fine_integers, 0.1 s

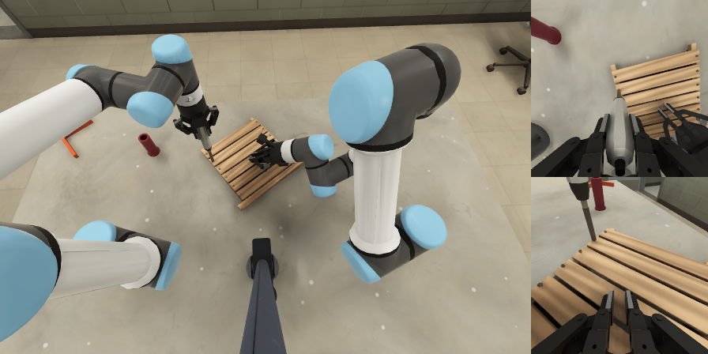R 386 6 52, 30 72 -63, 92 -38 0, 15. L 390 168 211, 0 -1 -100, 37 -93 1, 27. Camera -97 -3 844, 45 -2 -89, -5 -100 0
38554,611,5218,-20568,-13794,-9788,1512,39033,16834,21146,30776,5981,-7,2680

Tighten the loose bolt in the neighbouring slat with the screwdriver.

38563,606,4825,-20641,-13829,-9733,1500,39029,16834,20872,30772,5978,-16,1679
